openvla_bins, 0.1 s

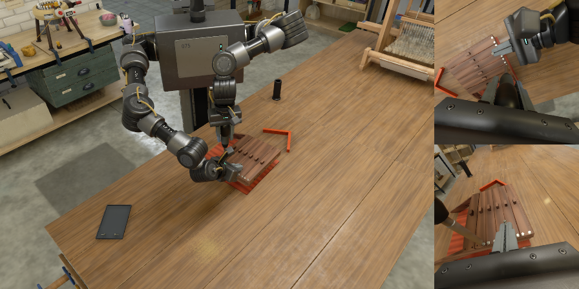R 81 87 1251, 60 -1 80, 72 43 -54, 2. L 29 -27 1199, 3 75 66, -98 14 -11, 35. Base. Camera 1008, -3 -75 -66

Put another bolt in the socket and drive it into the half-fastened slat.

120 128 124 133 145 130 0 127 123 119 128 128 128 57 128 128 128
